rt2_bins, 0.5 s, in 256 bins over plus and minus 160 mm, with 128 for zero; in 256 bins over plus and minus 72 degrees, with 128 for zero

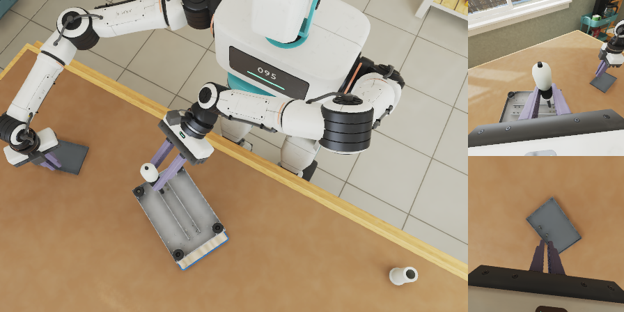R 541 -488 48, 0 0 -100, -85 53 0, 9. L 471 -127 277, 74 -27 -62, -34 -94 0, 29. Base. Camera 624 176 1220, -30 -16 -94, -49 87 0

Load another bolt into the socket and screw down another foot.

0 129 129 118 128 128 124 236 127 128 128 128 128 128 255 128 128 128
